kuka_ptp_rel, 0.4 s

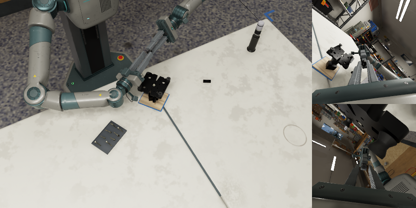R joints 65 38 -74 98 -13 54 -122, 514 29 981, -37 92 13, -82 -26 -50, 36. L joints 56 63 -64 137 -104 12 -121, 501 63 983, 34 -93 -9, -44 -25 86, 19. Torso joints 574. Base. Camera 1322 -527 2128, -42 32 -85, 59 81 1

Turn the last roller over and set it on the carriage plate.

R: PTP_REL {A1 -0.02, A2 -0.35, A3 0.00, A4 0.35, A5 -0.23, A6 -0.67, A7 0.20}
L: PTP_REL {A1 0.03, A2 0.01, A3 -0.04, A4 -0.02, A5 0.07, A6 -0.03, A7 -0.07}
L: GRIP(7.8)
